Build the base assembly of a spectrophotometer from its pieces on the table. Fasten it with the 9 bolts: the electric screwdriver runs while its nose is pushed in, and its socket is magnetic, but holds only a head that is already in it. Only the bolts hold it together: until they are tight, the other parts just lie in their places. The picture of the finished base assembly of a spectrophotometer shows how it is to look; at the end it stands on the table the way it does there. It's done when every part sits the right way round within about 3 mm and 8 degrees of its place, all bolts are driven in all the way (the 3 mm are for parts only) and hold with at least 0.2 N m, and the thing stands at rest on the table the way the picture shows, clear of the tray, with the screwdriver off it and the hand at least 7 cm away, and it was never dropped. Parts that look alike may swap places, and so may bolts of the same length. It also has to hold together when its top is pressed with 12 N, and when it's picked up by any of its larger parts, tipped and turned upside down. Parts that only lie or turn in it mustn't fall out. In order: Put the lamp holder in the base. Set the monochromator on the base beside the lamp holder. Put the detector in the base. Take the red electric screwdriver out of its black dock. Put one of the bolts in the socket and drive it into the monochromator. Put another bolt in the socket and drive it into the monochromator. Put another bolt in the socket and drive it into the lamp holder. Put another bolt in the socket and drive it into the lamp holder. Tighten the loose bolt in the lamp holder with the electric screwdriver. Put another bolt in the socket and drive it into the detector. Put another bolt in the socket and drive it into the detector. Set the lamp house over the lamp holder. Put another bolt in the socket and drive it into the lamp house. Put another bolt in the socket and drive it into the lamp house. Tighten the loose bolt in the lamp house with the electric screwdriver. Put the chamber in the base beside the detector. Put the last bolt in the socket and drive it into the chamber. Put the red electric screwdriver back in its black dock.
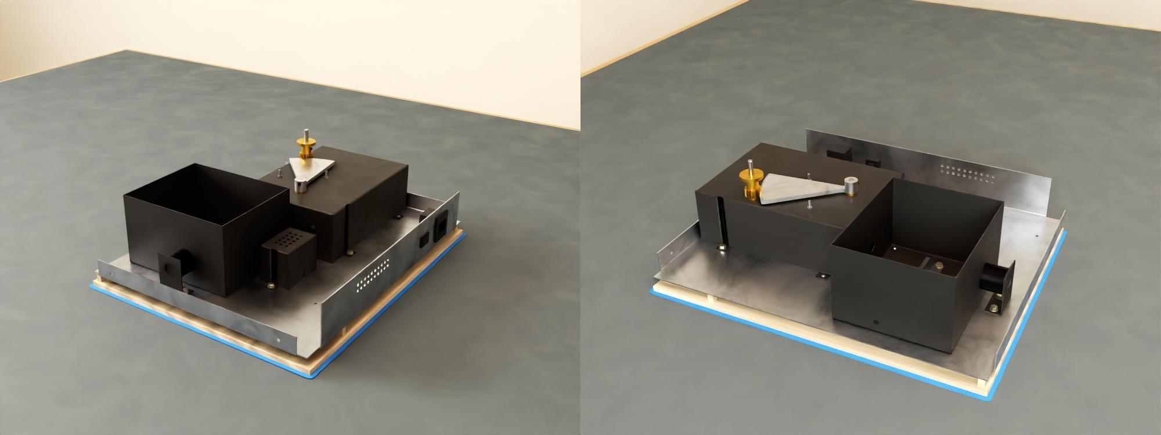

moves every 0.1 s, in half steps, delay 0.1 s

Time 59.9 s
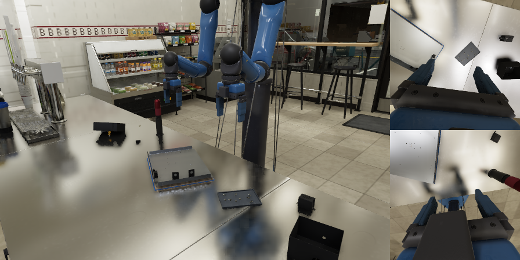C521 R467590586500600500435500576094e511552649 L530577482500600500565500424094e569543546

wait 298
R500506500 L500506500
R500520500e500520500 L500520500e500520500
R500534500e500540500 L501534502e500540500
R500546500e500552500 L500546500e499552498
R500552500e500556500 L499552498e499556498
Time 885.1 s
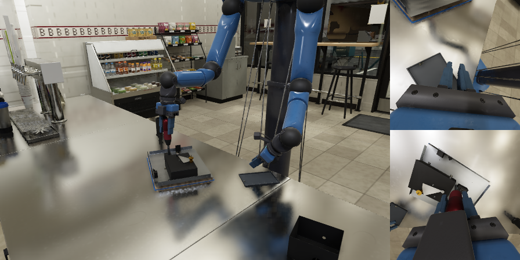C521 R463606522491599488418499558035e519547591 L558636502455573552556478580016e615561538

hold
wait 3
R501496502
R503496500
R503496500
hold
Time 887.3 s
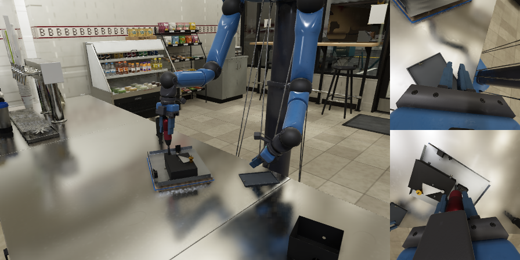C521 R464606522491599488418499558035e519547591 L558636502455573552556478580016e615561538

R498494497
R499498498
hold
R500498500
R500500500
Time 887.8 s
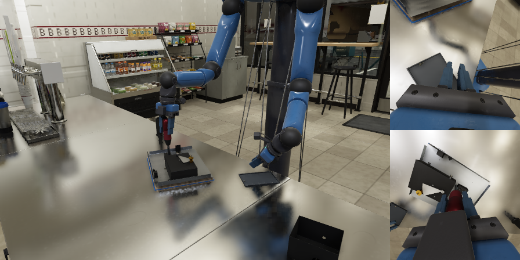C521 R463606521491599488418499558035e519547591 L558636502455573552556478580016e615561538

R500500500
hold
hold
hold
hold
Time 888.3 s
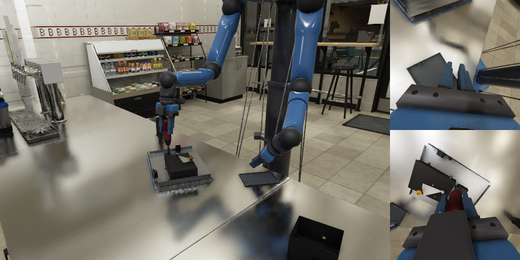C521 R463606521491599488418499558035e519547590 L558636502455573552556478580016e615561538

hold
hold
hold
R500496500
R500494500
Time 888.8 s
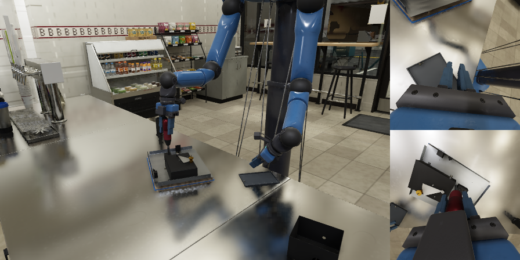C521 R463606521491599488418499558035e519547590 L558636502455573552556478580016e615561538

hold
hold
R500498500
hold
R500500500
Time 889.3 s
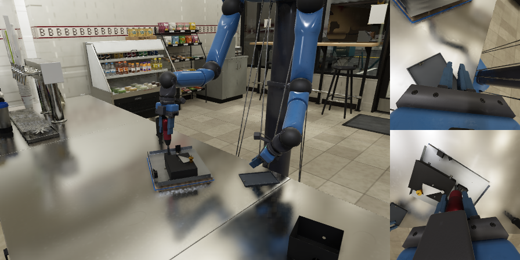C521 R463606521491599488418499558035e519547590 L558636502455573552556478580016e615561538

hold
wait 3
R500498500498500501500
hold
hold
hold
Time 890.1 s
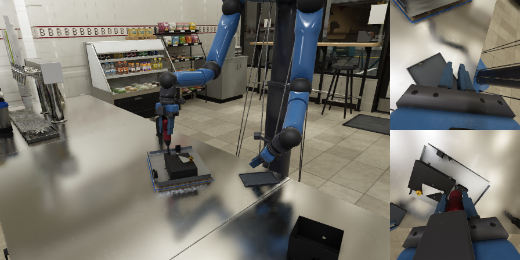C521 R463606521491599489418499558035e519547590 L558636502455573552556478580016e615561538

hold
hold
R500502500
R501506502
R501510502
R500510500
R500510500
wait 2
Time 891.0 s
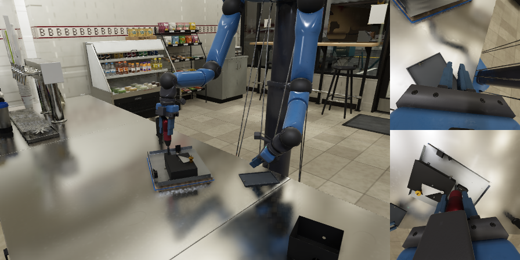C521 R463607522491599488418499558035e519547590 L558636502455573552556478580016e615561538

hold
hold
hold
hold
R500510500
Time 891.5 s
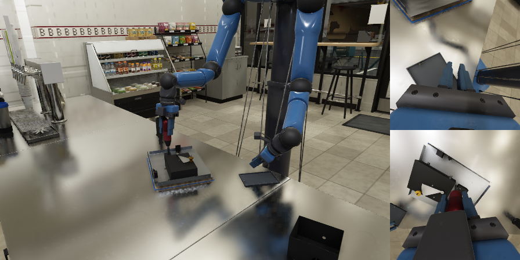C521 R463607522491599488418499558035e519547590 L558636502455573552556478580016e615561538

hold
hold
hold
hold
hold
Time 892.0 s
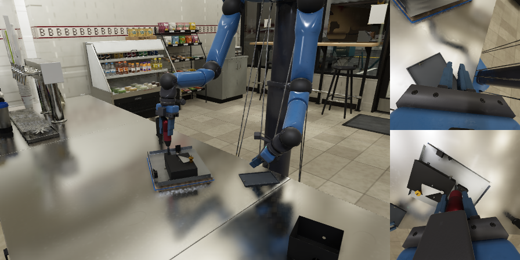C521 R463607522491599489418499557035e519547590 L558636502455573552556478580016e615561538

hold
R500510500
hold
hold
hold
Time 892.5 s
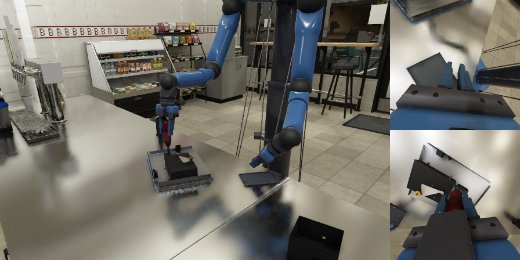C521 R463607522491599489418499557035e519547590 L558636502455573552556478580016e615561538

hold
hold
hold
R500510500
hold
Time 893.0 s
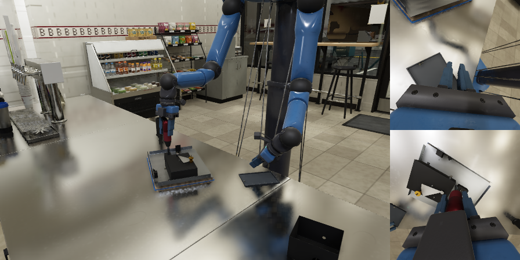C521 R463607522491599489418499557035e519547590 L558636502455573552556478580016e615561538

hold
hold
hold
hold
hold
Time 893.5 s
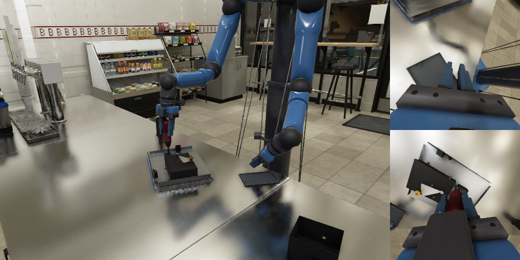C521 R463608522491599489418499557035e519547590 L558636502455573552556478580016e615561538

hold
hold
hold
hold
R500504500
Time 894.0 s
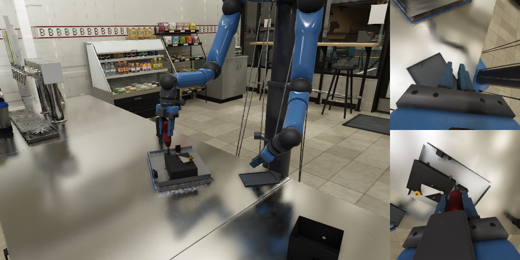C521 R463608522491599489418499557035e519547590 L558636502455573552556478580016e615561538

R500498500
R501496502
hold
R500500500
hold
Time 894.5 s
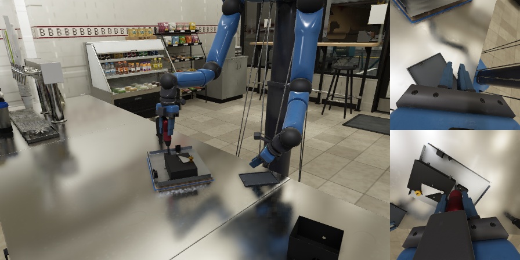C521 R463607522491599488418499557035e519547591 L558636502455573552556478580016e615561538

hold
hold
hold
hold
hold
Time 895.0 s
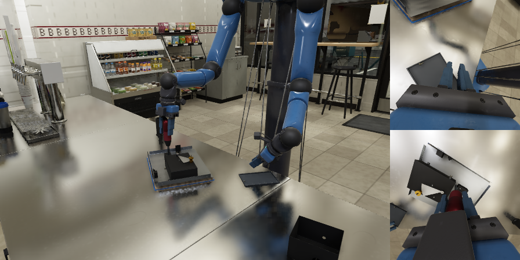C521 R463607522491599488418499558035e519547591 L558636502455573552556478580016e615561538

hold
hold
hold
hold
R500498500
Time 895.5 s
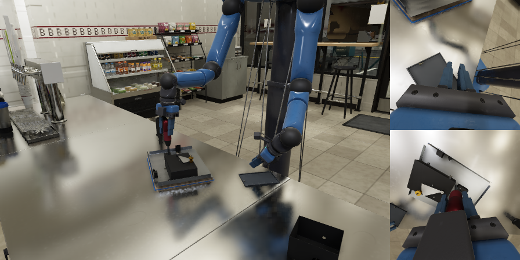C521 R463607522491599488418499558035e519547591 L558636502455573552556478580016e615561538

R500496500
R500490500
R500478497
R502464496
R503454498
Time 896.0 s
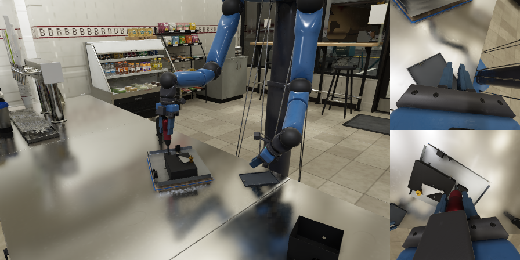C521 R463604521491599488418499558035e519547591 L558636502455573552556478580016e615561538

R500448500
R496448508500504500500
R490458527499512498500
R485476556497524500500
R482494573497530500500
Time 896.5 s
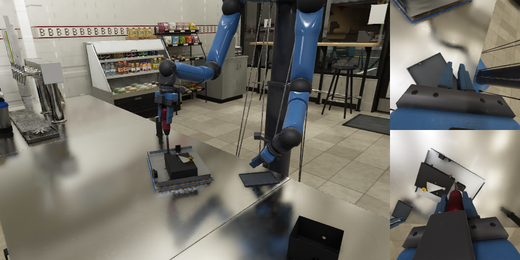C521 R462592525490599488422500563035e519549594 L558637501455573552556478580016e615561538

R483512568497528500500
R487526550497522500500
R495540524
R501544504
R503532498
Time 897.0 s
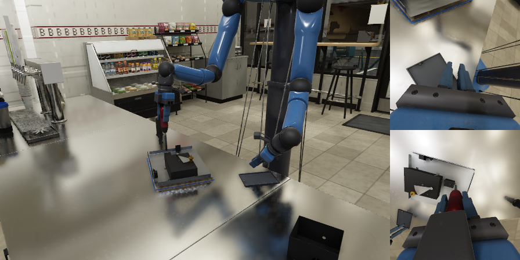C521 R459599538488599488435502576035e522553601 L558636502455573552556478580016e615561538

R502516499
hold
hold
hold
hold
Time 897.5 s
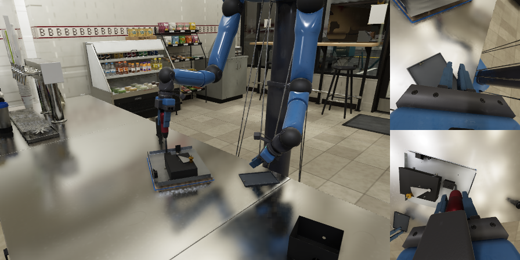C521 R459603538488599488435502576035e522553601 L558636502455573552556478580016e615561538

hold
hold
hold
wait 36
R502498499
R502500496
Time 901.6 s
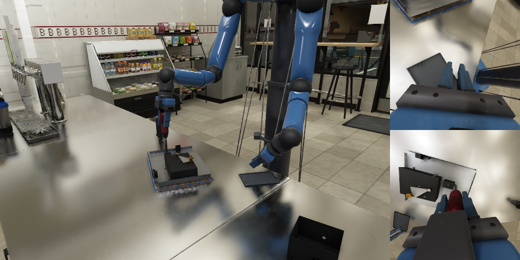C521 R459603538488599488435502576035e522553601 L558636502455573552556478580016e615561538

R504504495
R504506495
R503506498
R500504500
R501504502
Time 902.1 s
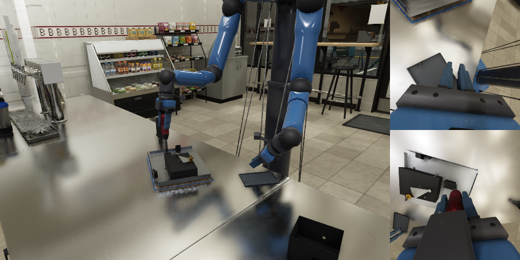C521 R459605537488599488435502576035e522553601 L558636502455573552556478580016e615561538

R501504502
R503506500
R502504499
R500508500
R500510500
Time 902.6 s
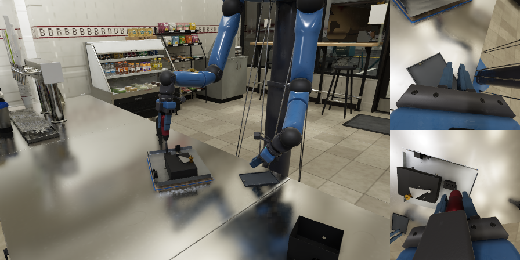C521 R459606537488599488435501576035e522553601 L558636502455573552556478580016e615561538

R500510500
R500510500
hold
R501508502
hold
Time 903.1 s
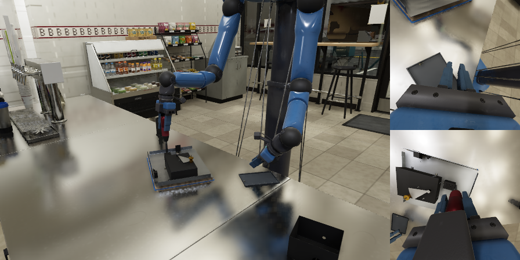C521 R459607537488599488435501576035e522553601 L558636502455573552556478580016e615561538

R501508502499502498500
hold
hold
hold
hold
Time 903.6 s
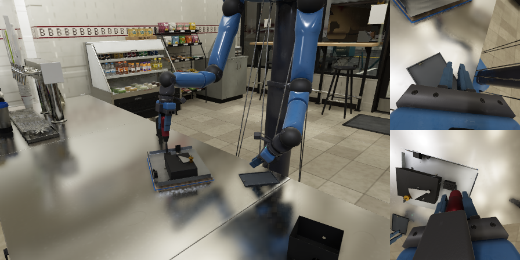C521 R459607537488599488436502577035e522553601 L558636502455573552556478580016e615561538

R502508499
hold
hold
hold
hold
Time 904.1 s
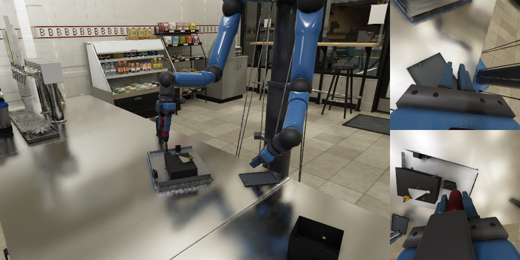C521 R459607537488599488436501577035e522552601 L558636502455573552556478580016e615561538

R503508500
hold
hold
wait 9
R501506502
R501502502
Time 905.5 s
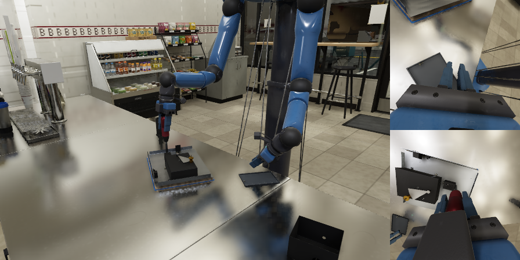C521 R459607537488599488436501577035e522553601 L558636502455573552556478580016e615561538

R501498502
R503498500
hold
hold
hold
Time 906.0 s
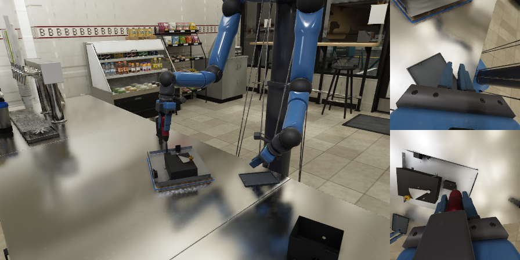C521 R459607537488599488436501577035e522553601 L558636502455573552556478580016e615561538

hold
hold
hold
hold
hold
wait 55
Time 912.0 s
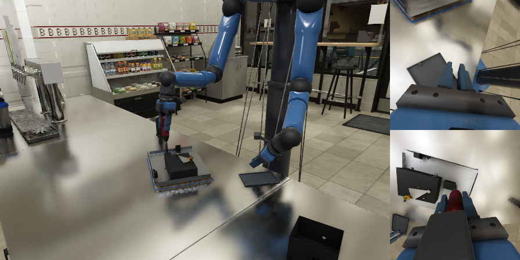C521 R459607537488598488436501577035e522553601 L558636502455573552556478580016e615561538

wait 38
R500500500 L500496497
R500498500 L501492492499498498500
R500494500 L502484483495498496500
R500488500 L503476473492498493500
R501476502 L504466462490496490500
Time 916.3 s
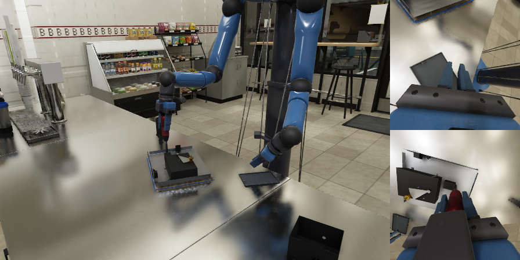C521 R459607537488599488436502577035e522553601 L558634499456575549555479581016e615561538

R500464503 L507456452487494490500
R496456505498500501500 L508450447486492488500
R489446508498502504500 L507446442485492486500
R478438511496504505500 L505444439485490486500
R468430514493506508500 L506446441483490488500
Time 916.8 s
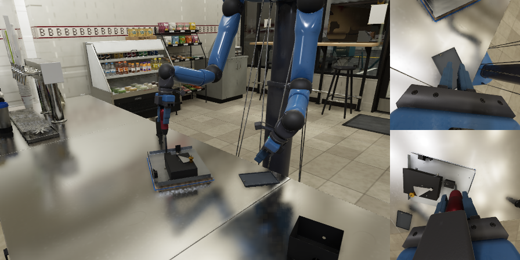C521 R457595539487598487437502577035e521552601 L560621484463586536547484587016e614561535

R459426515490508510500 L506446441483488488500
R450422520490508513500 L506444441483486488500
R445420523486510515500 L507442440483486488500
R443420525486512515500 L506444438482484489500
R442420526488512517500 L506444438482484489500
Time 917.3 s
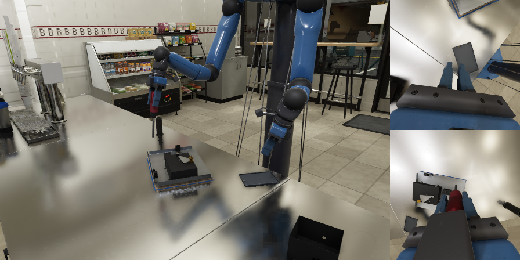C521 R444575544474594478443504582035e516551603 L562605467470594516533494594016e612560529

R441418524489510518500 L506444438483484490500
R441420524488510517500 L505444439481482492500
R439420525488512517500 L507444440481480492500
R440418527489512518500 L507442440481478494500
R440416527489512518500 L506442438481478494500
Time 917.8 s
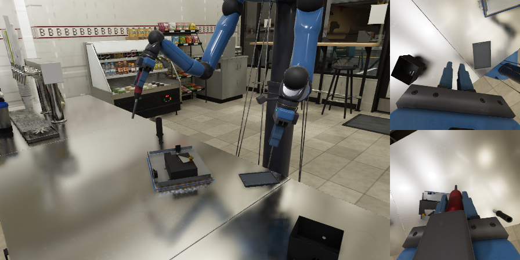C521 R427553551457586471451505587035e508547603 L563590450478597495516509598016e608557521

R442418526489512518500 L506442438481478494500
R443420525489510518500 L507444440482478496500
R449428523492510516500 L508450447483480498500
R458438517494508515500 L507456455486484498500
R468452514494506512500 L505466466489488498500
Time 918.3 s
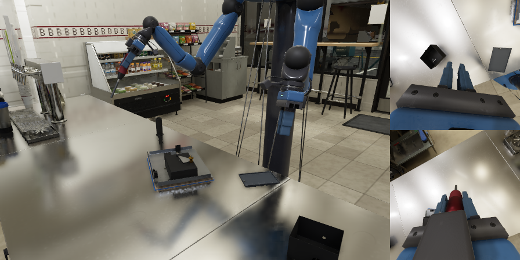C521 R413534557442576469459506591035e500542603 L565576435484596476498524597016e605554514

R480468510496504508500 L503478478493490500500
R490480507 L503486488496494501500
L504494495
R501494502
R500496500498500501500
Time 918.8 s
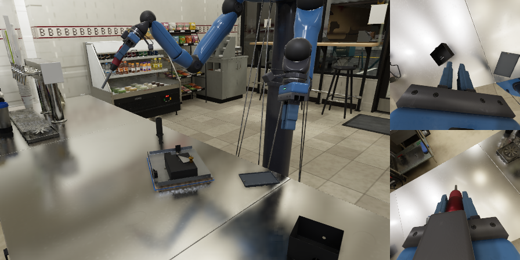C521 R407526559437571469461506592035e496540603 L565570429486594469491530595016e603553511

hold
hold
R503498500
R503502500 L501504502
R503510500e502514499 L501514502e500514500
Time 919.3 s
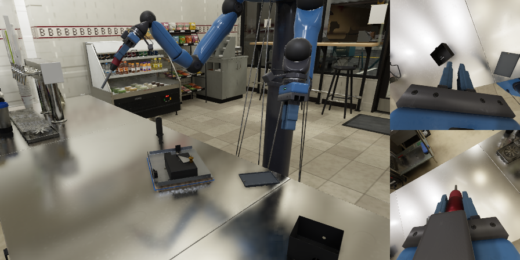C521 R407527559437571468461507592035e497540603 L565571429486594469491530595016e603553511

R501520502e499526498 L500522500e499526498
R501528502e499532498 L500530500e499532498
R500534500e500538500 L500536500e499538498
R503542500e502546499 L503544500e499546498
R503548500e499554498 L503550500e499554498
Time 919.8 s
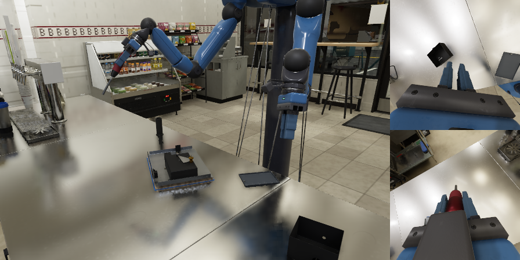C521 R407535559437571468461507592035e497547603 L565579429486594469491530595016e603560511

R503554500e499560498 L500556500e499560498
R501560502e498568497 L500562500e498570497
R501564502e495576496 L501566502e498580494
R501566502e490584493 L503570500e496590491
R503570500e486594491 L503572500e493602488
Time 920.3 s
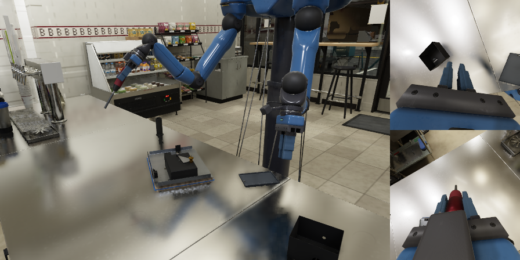C521 R407552559437571468461507592035e498561604 L565596429486594469491530595016e604573513

R503570500e479602488 L501572502e492612483
R503570500e474610485 L501572502e489622478
R501568502e467616482 L500570500e488632474
R501566502e463622480 L500568500e486640471
R501562502e456626478 L501564502e485648466
